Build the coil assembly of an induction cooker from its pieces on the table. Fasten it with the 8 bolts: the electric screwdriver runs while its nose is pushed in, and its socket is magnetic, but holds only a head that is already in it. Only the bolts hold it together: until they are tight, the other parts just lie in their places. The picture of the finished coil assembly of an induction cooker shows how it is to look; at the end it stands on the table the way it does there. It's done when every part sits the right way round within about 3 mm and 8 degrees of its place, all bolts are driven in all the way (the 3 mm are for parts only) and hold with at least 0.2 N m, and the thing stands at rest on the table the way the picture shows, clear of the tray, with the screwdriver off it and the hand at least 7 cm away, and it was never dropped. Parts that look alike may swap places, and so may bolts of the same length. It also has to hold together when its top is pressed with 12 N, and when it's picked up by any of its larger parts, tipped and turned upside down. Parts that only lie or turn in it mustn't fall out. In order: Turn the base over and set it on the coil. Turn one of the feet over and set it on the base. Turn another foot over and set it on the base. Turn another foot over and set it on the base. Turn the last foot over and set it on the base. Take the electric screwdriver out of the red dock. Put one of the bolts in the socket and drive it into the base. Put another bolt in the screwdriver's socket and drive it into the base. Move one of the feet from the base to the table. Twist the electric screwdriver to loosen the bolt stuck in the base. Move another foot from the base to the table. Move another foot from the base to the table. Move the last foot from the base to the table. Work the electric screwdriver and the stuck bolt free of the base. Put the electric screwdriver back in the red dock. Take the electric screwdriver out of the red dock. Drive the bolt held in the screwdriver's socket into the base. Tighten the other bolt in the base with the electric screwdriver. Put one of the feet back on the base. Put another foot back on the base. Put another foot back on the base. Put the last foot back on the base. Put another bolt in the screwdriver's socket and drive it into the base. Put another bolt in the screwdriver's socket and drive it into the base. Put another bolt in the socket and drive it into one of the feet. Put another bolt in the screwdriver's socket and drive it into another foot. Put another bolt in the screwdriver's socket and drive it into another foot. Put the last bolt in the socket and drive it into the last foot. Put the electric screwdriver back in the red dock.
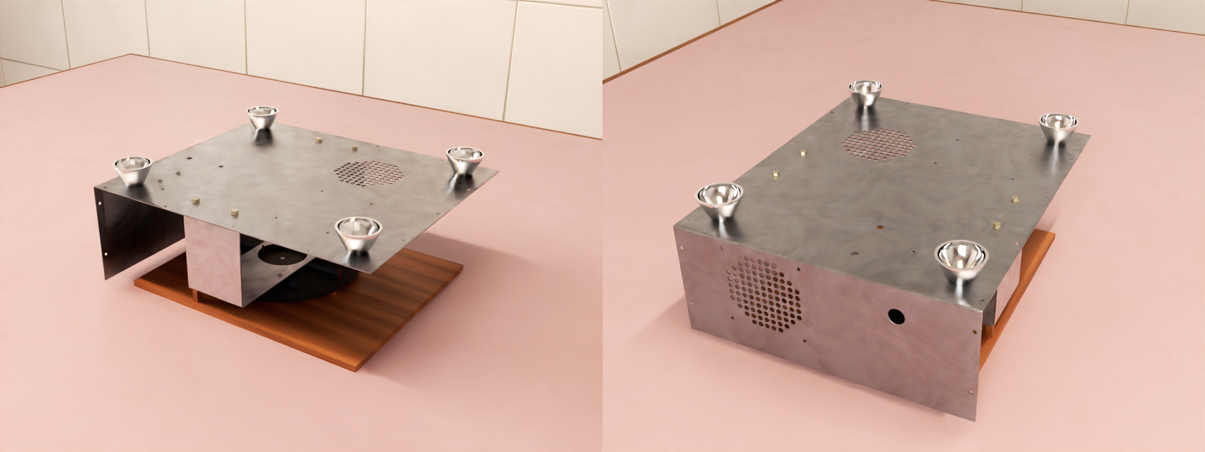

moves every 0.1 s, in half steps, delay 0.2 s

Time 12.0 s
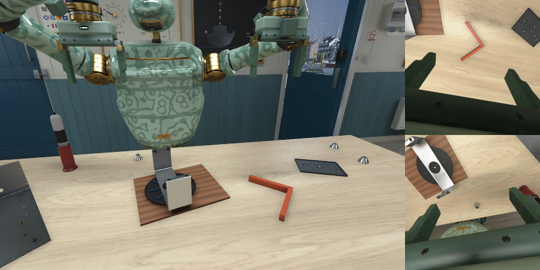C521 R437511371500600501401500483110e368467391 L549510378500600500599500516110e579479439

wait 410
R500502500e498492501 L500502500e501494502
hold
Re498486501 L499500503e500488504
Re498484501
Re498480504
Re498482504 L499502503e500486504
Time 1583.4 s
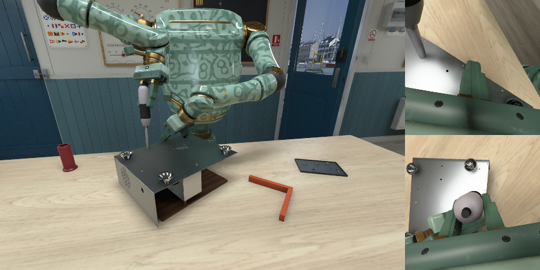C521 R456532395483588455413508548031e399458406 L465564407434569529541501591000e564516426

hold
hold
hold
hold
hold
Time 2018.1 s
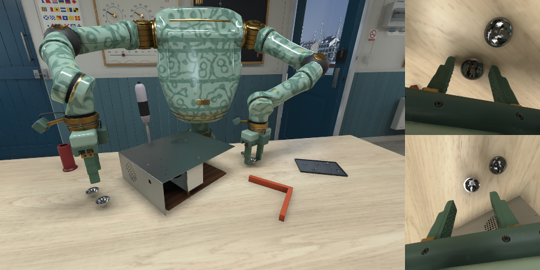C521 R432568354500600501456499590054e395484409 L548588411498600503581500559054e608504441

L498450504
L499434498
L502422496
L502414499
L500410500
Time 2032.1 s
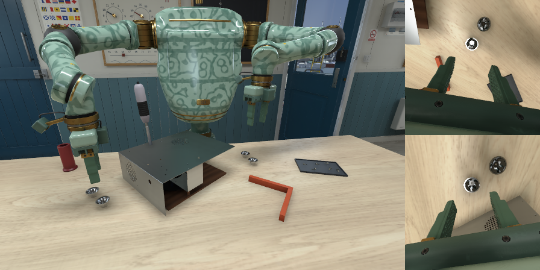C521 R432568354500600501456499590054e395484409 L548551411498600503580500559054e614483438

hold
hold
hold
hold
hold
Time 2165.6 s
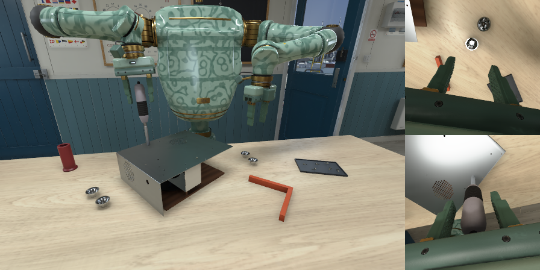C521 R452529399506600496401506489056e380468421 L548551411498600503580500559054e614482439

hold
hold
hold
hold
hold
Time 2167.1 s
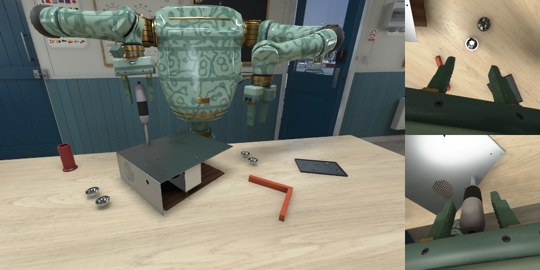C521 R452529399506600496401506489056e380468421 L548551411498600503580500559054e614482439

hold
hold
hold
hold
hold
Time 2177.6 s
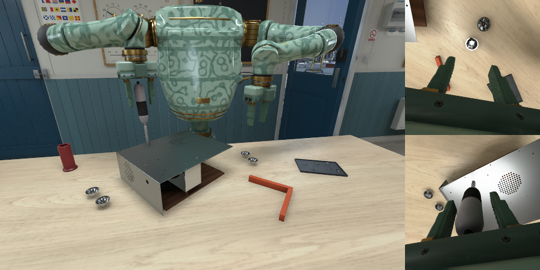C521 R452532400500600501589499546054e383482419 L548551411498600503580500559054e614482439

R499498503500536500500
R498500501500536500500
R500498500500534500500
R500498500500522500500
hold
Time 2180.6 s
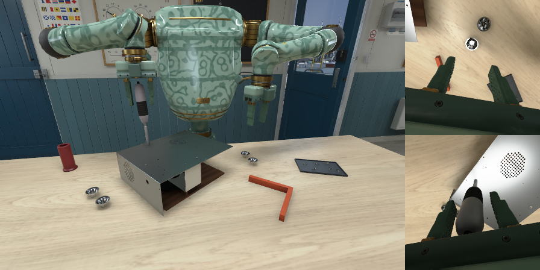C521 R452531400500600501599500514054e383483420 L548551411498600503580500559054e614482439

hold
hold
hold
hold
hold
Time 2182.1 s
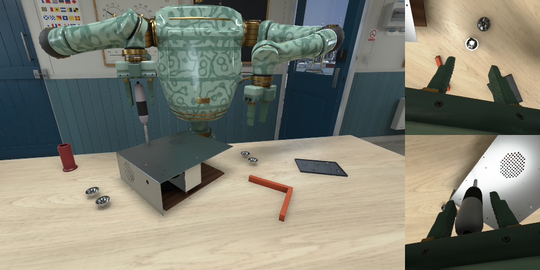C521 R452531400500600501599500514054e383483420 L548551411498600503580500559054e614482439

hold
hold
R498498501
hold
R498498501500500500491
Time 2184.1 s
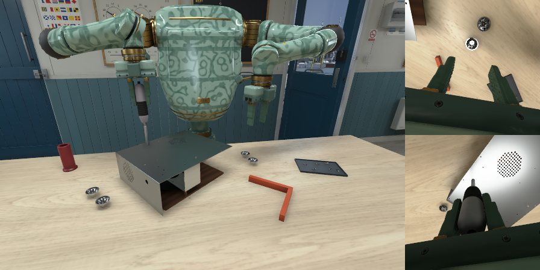C521 R452531400503600500599497514031e382484421 L548551411498600503580500559054e614482439

hold
hold
hold
hold
hold
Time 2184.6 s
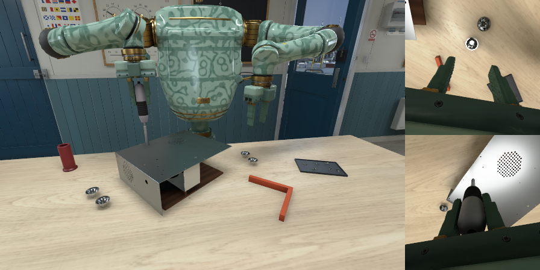C521 R452531400502600500599498514031e382484421 L548551411498600503580500559054e614482439

hold
hold
R498500501502502503490
hold
hold
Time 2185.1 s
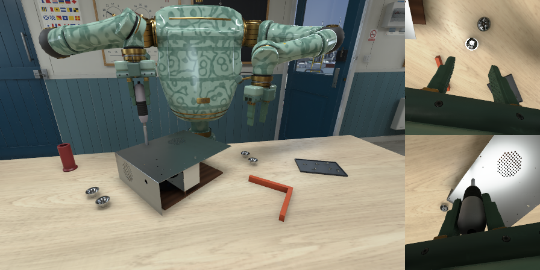C521 R452531400502600500599498513031e382484421 L548551411498600503581500559054e614482439

hold
hold
hold
R499500503
R499502503
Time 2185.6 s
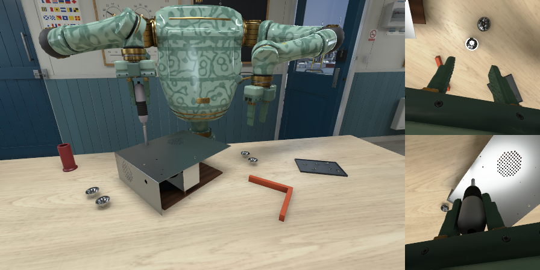C521 R452531400502600500599498513031e382483420 L548551411498600503581500559054e614482439

R500500500
R500500500
hold
hold
R497500502
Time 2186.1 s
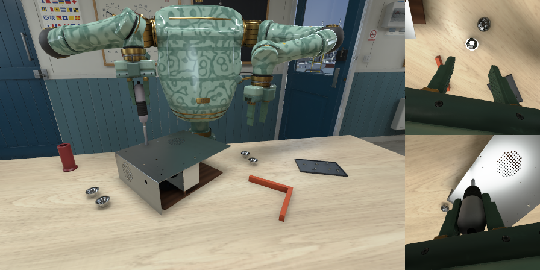C521 R452531400501600501599499513031e382483420 L548551411498600503580500559054e614482439

R497502502500500500500
R497502502500500500500
R499498503500500500500
hold
R499498503499500498500
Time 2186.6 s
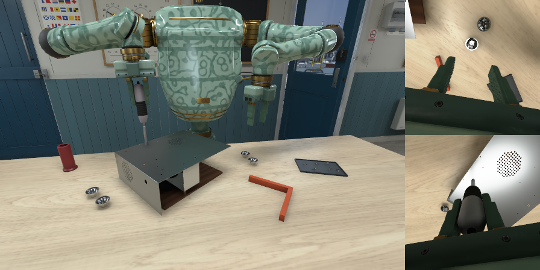C521 R452531400502600500599497513031e381483421 L548551411498600503580500559054e614482439

hold
hold
hold
R501500502502500499500
hold
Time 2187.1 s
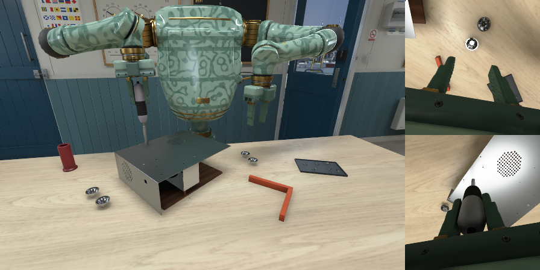C521 R451531401503600500599497513031e381483422 L548551411498600503580500559054e614482439

R501500502
hold
hold
hold
R500500500501500497500
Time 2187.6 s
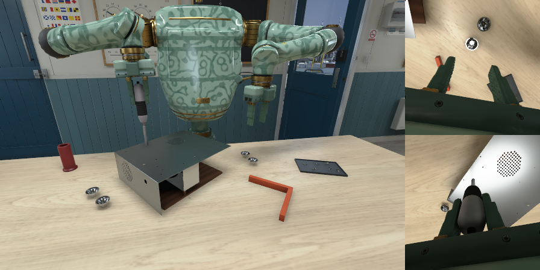C521 R451530400503600500599497513031e381483421 L548551411498600503580500559054e614482439

R498502501
R498500501501500497500
R500500500501500497500
hold
R501500502502500496500
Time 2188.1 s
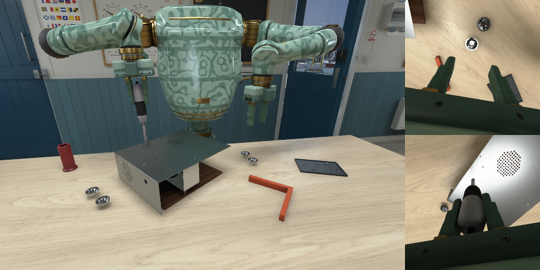C521 R451530400504600500599496513031e380483423 L548551411498600503580500559054e614482439

hold
R501500502
hold
hold
hold
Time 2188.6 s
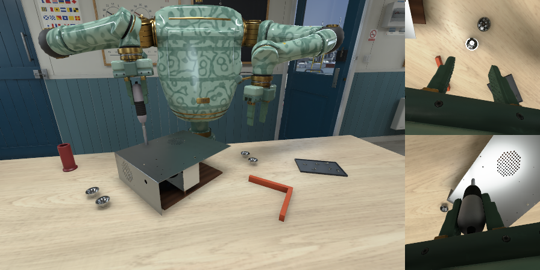C521 R451530400505600500599495513030e380483423 L548551411498600503580500559054e614482439

hold
hold
hold
hold
R503500501501500497500
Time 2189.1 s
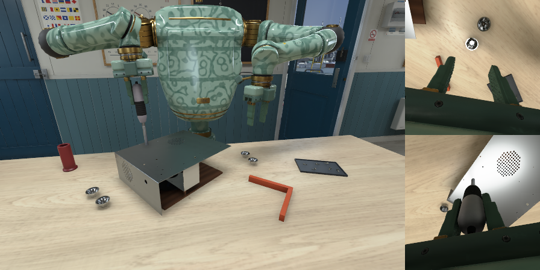C521 R451530400505600500599495513031e379483423 L548551411498600503580500559054e614482439

hold
R501500502500500496500
R501498502501498495500
R501498502501498495500
R503498501501500495500
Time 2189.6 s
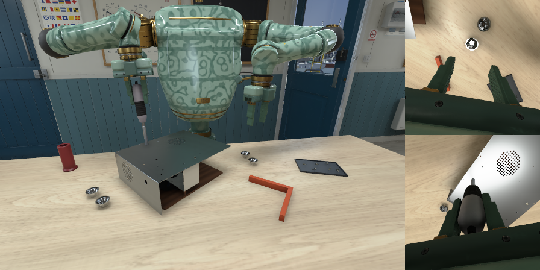C521 R450530400506600500599494514031e379483424 L548551411498600503581500559054e614482439

R503498501501500495500
hold
hold
R504498502
hold
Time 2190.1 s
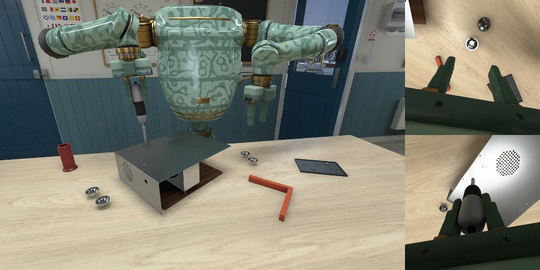C521 R450530400507600500599494514030e379483424 L548551411498600503580500559054e614482439

hold
hold
hold
hold
hold
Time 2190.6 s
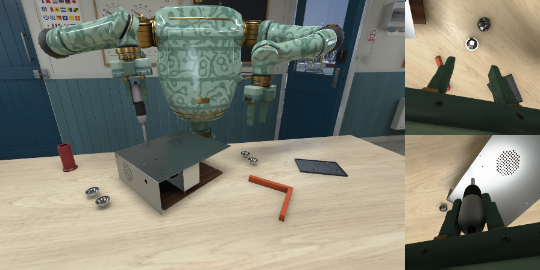C521 R450530400507600500599493514031e379483424 L548551411498600503580500559054e614482439

R501498502503500493500
R501498502502500492500
R501498502
R501498502502500492500
hold
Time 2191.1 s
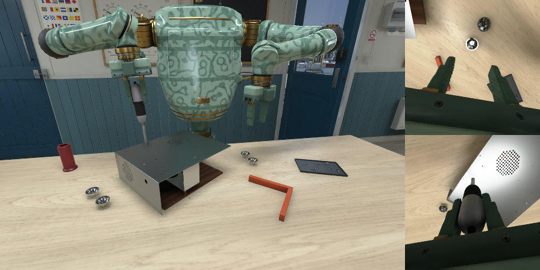C521 R450530400508600500599492513031e378483425 L548551411498600503580500559054e614482439

R501496502502498492500
hold
R501496502500500493490
R501496502500500493490
R503496501500500493490
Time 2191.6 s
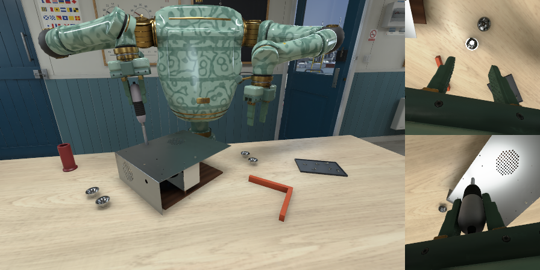C521 R449530400509600500599491513031e377483426 L548551411498600503580500559054e614482439

hold
hold
hold
hold
R504498502
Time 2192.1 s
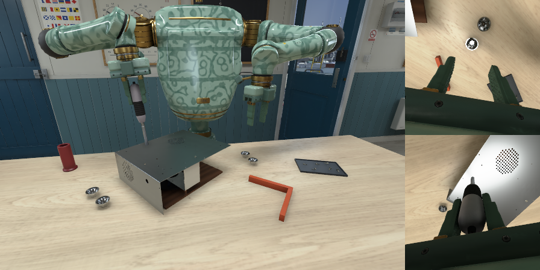C521 R449530400509600500599491513030e377483426 L548551411498600503580500559054e614482439

hold
hold
R504498502502498492500
hold
R504498502503500493490
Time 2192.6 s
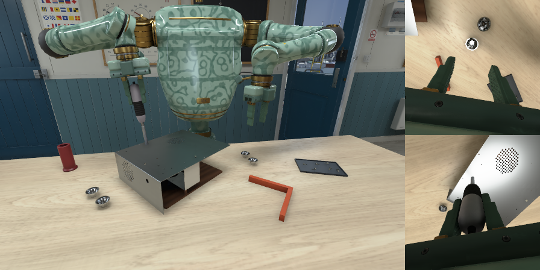C521 R449530400510600499599490514031e377483426 L548551411498600503581500559054e614482439

R504498502503500493490
R504496502502500492490
hold
R501496502502498492500
R500496500503498489500
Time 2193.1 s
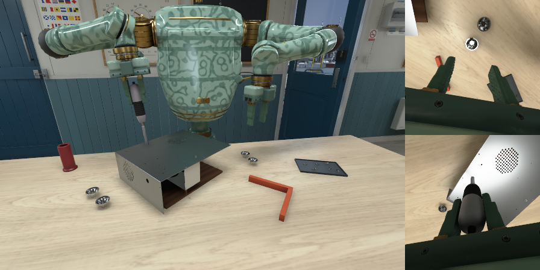C521 R449530400510600500599490513031e377483426 L548551411498600503580500559054e614482439

hold
hold
hold
R504496502499500491500
hold
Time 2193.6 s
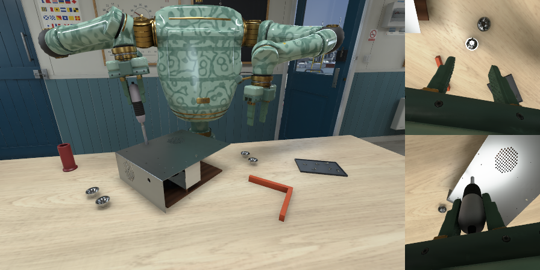C521 R449530400511599501598489514031e376483427 L548551411498600503580500559054e614482439

hold
hold
R504498500501500486500
hold
hold
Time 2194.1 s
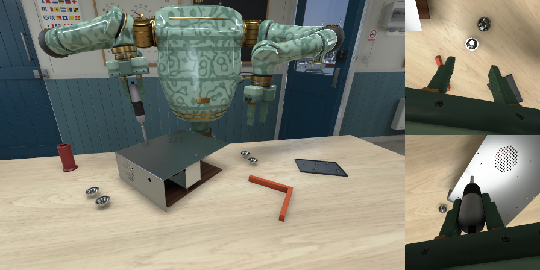C521 R449530400512599501598488513031e376483428 L548551411498600503581500559054e614482439

hold
hold
hold
R504498502500500493490
R503498501500500493490
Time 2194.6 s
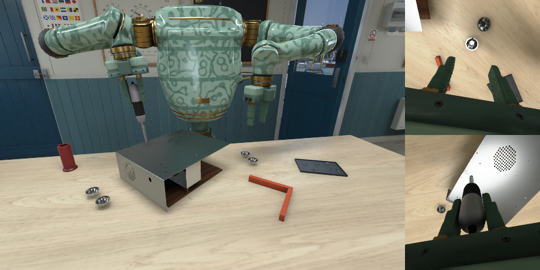C521 R449529400513599500598487513032e375483428 L548551411498600503580500559054e614482439

R503498501500498493490
hold
hold
hold
hold
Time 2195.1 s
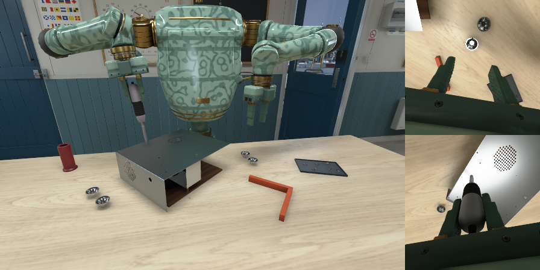C521 R449529400512599500598488514031e376483428 L548551411498600503580500559054e614482439

R505500501500500493470
hold
hold
hold
hold
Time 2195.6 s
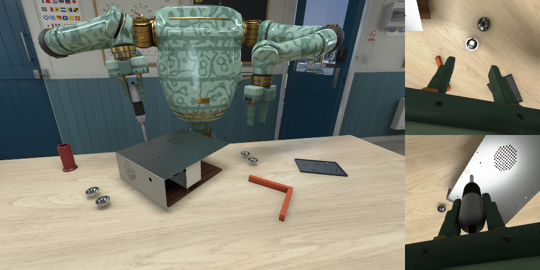C521 R449529400512599500598488514031e376483428 L548551411498600503580500559054e614482439

hold
hold
hold
hold
hold
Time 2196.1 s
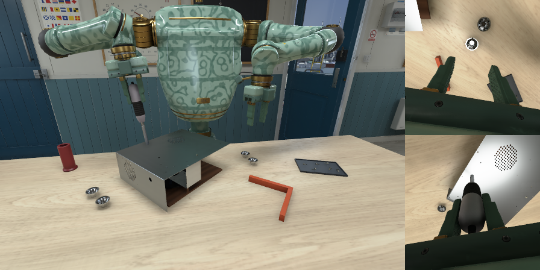C521 R449529400512599500598488514031e376483428 L548551411498600503580500559054e614482439

hold
hold
hold
R504498502503500493500
R504500502
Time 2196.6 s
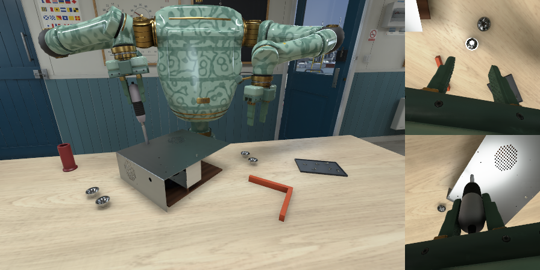C521 R449529400512599500598488514031e376483428 L548551411498600503580500559054e614482439

hold
hold
hold
hold
hold
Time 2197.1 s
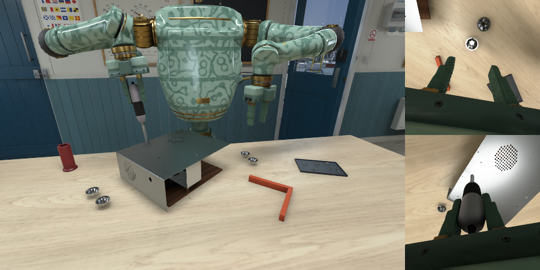C521 R449529400512599500598488514031e376483427 L548551411498600503580500559054e614482439

hold
hold
hold
hold
hold
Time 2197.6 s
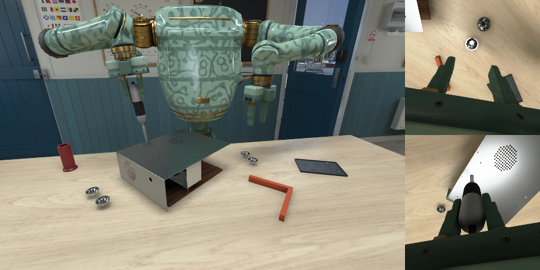C521 R449529400512599500598488514031e376483428 L548551411498600503580500559054e614482439

hold
hold
hold
hold
hold
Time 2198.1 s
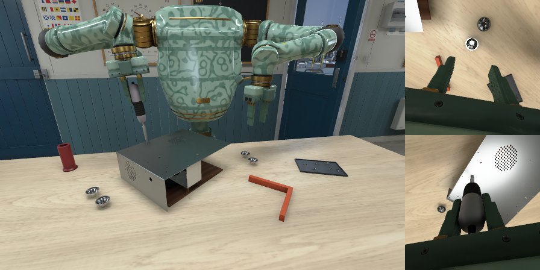C521 R449529400512599500598488514031e376483427 L548551411498600503580500559054e614482439

hold
hold
hold
hold
hold
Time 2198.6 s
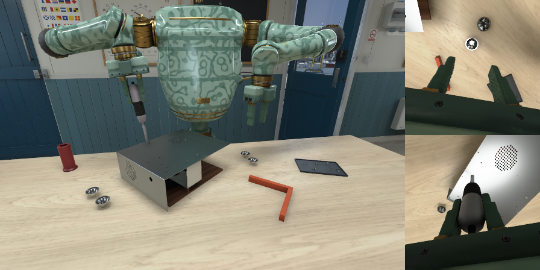C521 R449529400513599500598488514031e376483427 L548551411498600503580500559054e614482439

hold
hold
hold
hold
hold
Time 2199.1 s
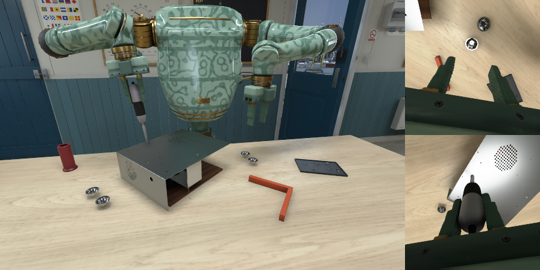C521 R449529400512599500598488514031e376483428 L548551411498600503581500559054e614482439

hold
hold
hold
hold
hold
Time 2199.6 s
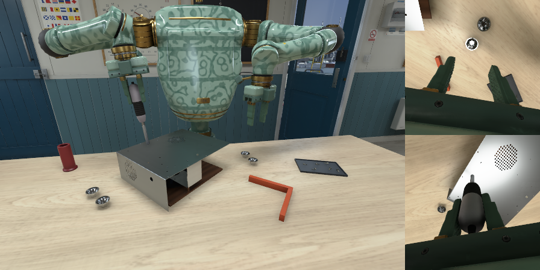C521 R449529400512599500598488514031e376483427 L548551411498600503580500559054e614482439

hold
hold
hold
hold
hold
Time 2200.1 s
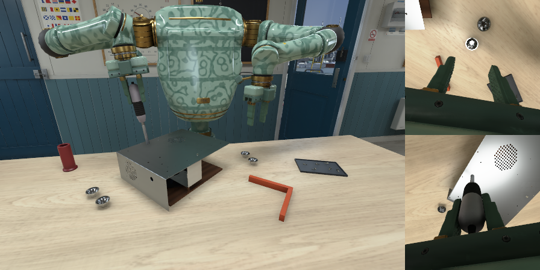C521 R449529400512599500598488514030e376483427 L548551411498600503580500559054e614482439

hold
hold
hold
hold
hold
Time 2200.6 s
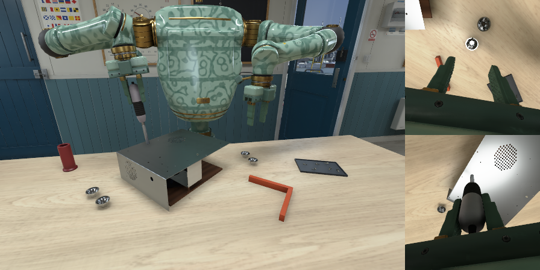C521 R449529400512599500598488514031e376483428 L548551411498600503580500559054e614482439

hold
hold
hold
hold
hold
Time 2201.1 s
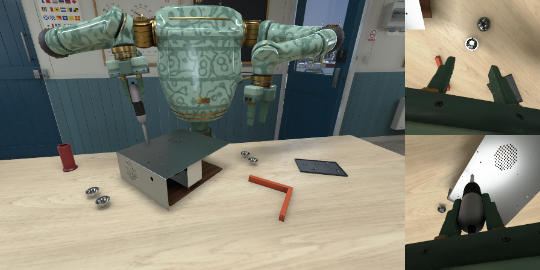C521 R449529400512599500598488514031e376483427 L548551411498600503580500559054e614482439

hold
hold
hold
hold
hold
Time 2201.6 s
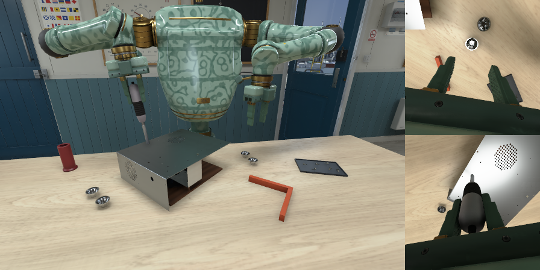C521 R449529400512599500598488514031e376483428 L548551411498600503580500559054e614482439

hold
hold
hold
hold
hold
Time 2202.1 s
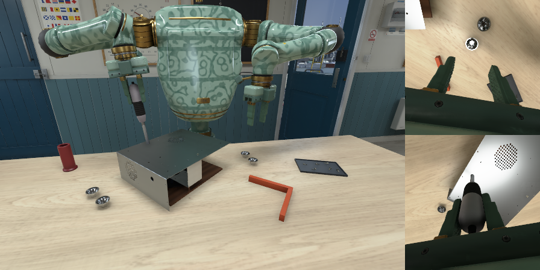C521 R449529400512599500598488514031e376483427 L548551411498600503580500559054e614482439

hold
hold
hold
hold
hold
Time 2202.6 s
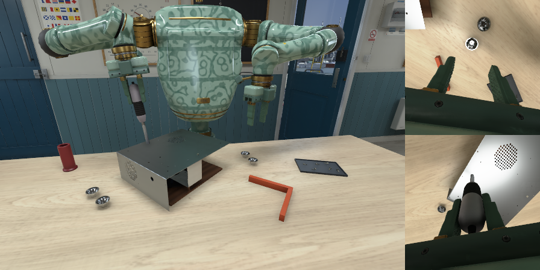C521 R449529400512599500598488514031e376483427 L548551411498600503580500559054e614482439

hold
hold
hold
hold
hold
